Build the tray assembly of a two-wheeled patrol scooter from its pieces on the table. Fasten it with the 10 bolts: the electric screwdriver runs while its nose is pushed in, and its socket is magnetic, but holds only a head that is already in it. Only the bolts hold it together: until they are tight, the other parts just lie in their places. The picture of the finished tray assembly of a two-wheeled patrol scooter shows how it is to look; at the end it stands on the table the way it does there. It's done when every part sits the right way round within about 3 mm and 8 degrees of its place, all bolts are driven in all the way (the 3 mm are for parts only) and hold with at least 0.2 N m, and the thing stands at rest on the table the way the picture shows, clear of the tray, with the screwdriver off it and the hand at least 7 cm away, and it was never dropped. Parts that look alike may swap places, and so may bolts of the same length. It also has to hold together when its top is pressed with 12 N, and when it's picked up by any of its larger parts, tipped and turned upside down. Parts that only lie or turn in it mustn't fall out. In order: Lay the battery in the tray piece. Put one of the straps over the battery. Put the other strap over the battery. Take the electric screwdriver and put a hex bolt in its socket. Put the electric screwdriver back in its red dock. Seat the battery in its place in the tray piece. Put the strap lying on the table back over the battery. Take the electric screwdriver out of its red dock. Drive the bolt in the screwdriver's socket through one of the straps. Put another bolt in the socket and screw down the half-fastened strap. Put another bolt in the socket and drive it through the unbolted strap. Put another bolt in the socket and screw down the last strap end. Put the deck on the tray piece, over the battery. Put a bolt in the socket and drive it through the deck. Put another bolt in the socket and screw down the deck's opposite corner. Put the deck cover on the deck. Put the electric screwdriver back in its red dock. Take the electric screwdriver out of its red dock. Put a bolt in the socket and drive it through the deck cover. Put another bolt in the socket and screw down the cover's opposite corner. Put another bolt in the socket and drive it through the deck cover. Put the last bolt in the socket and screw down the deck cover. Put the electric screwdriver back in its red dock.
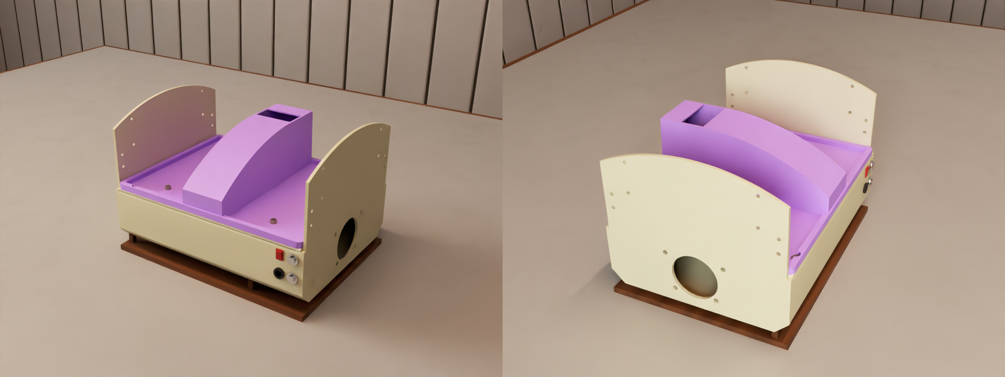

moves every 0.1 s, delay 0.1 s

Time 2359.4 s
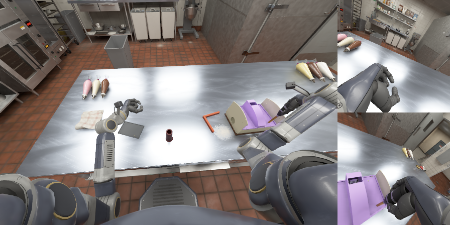C554 R653620339501600503571497570027t516528624i524569625m507569624r490543556l478541551e586617284 L461630355576549543549500413003t518466607i518440608m506456574r490459566l479461560e444636238

R499501499
hold
Rt504528489
hold
hold
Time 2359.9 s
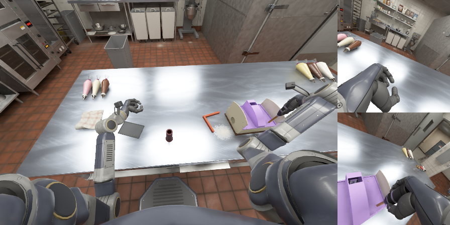C554 R653620339501600503571497570027t517528624i524569625m507569624r490543556l478541551e586617284 L461630355576549543549500413003t518466607i518440608m506456574r490459566l479461560e444636238

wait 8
Rt502528489
hold
hold
hold
hold
hold
R499500499
R499498499
R499497499
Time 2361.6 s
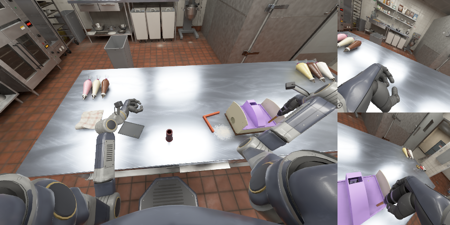C554 R653620339501600502571498570027t517528624i524570625m507569624r490543556l478541551e586617284 L461630355576549543549500413003t518466607i518440608m506456574r490459566l479461560e444636238

R498497500
R498497501
R498498501i497485495
R498499500
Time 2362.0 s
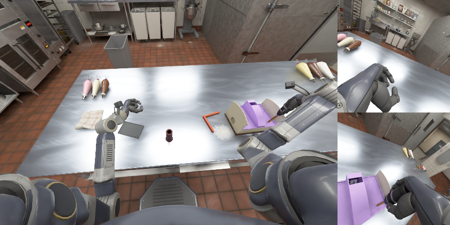C554 R652620340501600502571498570027t517528624i524570625m507569624r490543556l478541551e586617284 L461630355576549543549500413003t518466607i518440608m506456574r490459566l479461560e444636238

R498501499
R499502498
Ri498485496
Rm499486495
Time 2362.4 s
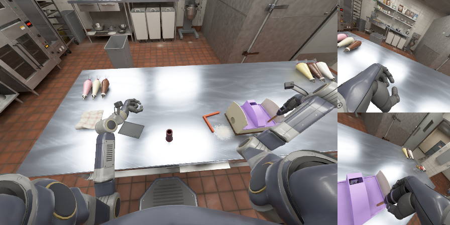C554 R653620340501600503571497570027t517528624i523570625m507569624r490543556l478541551e586617284 L461630355576549543549500413003t518466607i518440608m506456574r490459566l479461560e444636238

R499502499
hold
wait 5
Rt501528489
hold
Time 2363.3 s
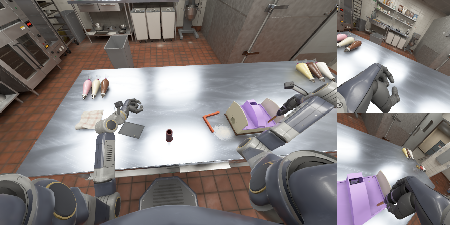C554 R652620340501600503571497570027t517528624i523570625m506569624r490543556l478541551e585617284 L461630355576549543549500413003t518466607i518440608m506456574r490459566l479461560e444636238

hold
hold
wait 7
R500501498
R501501497
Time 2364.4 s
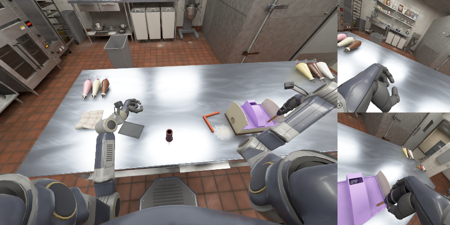C554 R652620340501600503571497570027t516528624i523570625m506569624r490543556l478541551e585617284 L461630355576549543549500413003t518466607i518440608m506456574r490459566l479461560e444636238

R501501496
R501501495
hold
R500501497
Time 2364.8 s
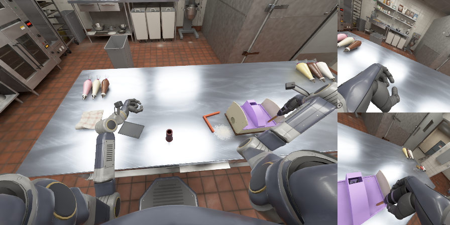C554 R653620339501600503571497570027t516528624i523570625m506569624r490543556l478541551e586617284 L461630355576549543549500413003t518466607i518440608m506456574r490459566l479461560e444636238

hold
R500500498m500485494
hold
R499500499
R498501500
R498501501
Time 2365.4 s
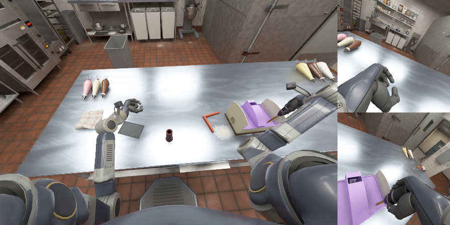C554 R653620339501600503571497570027t516528624i523570625m506569624r490543556l478541551e586617284 L461630355576549543549500413003t518466607i518440608m506456574r490459566l479461560e444636238

R498501501
R498501502
R498501501
hold
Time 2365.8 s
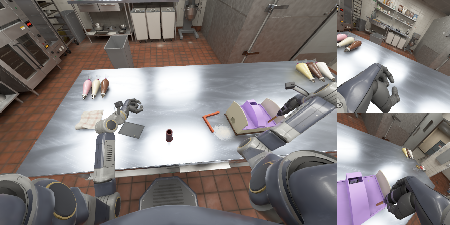C554 R653620340501600503571497570027t516528624i523570625m506569624r490543556l478541551e586617284 L461630355576549543549500413003t518466607i518440608m506456574r490459566l479461560e444636238

hold
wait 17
R499500499
R499498499
R499496499
